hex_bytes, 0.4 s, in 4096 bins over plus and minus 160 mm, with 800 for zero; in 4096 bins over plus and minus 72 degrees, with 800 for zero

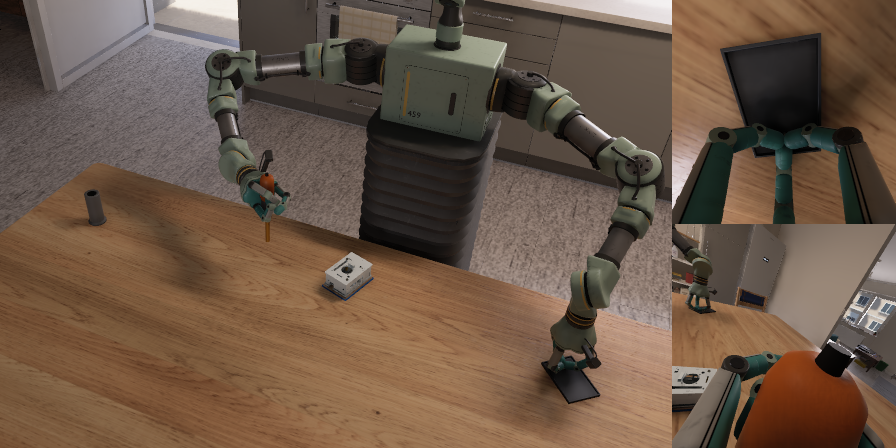R -94 940 1246, 50 -3 -87, -86 13 -50, 0, tips 0 0 136, -15 -16 80, 1 -1 86. L 554 1155 994, 0 100 0, -78 0 -63, 1, tips 0 9 131, 7 -4 131, -7 -4 130. Base. Camera 1158, 3 61 79, 100 -4 0

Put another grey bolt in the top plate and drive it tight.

7FF801806800800800FB78008008008137F98008008008008017FA754800800800FFF800800800800800800800800800800800800
